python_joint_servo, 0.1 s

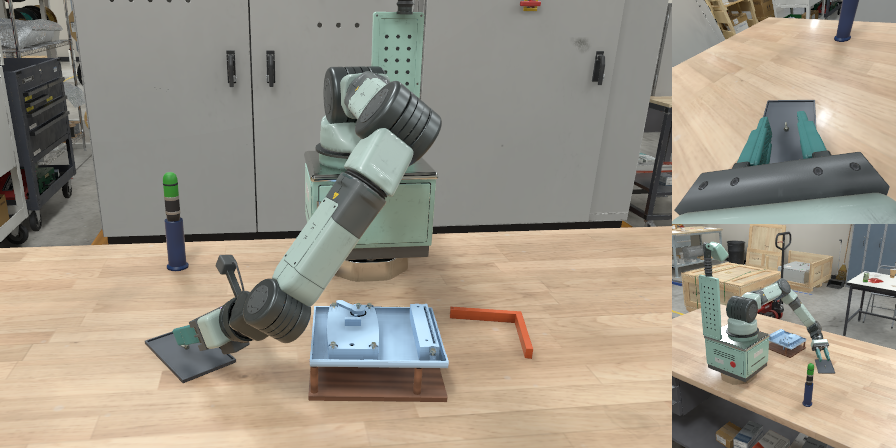R joints -5 84 -39 84 -14 55 -47, 345 -346 47, -63 -62 -47, -71 71 0, 38. Camera 1257 -218 573, -93 11 -35, 11 99 1
arm.servo_j([-0.093, 1.459, -0.673, 1.461, -0.243, 0.966, -0.828])
arm.gripper.move(0.038)

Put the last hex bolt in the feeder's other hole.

arm.gripper.move(0.032)
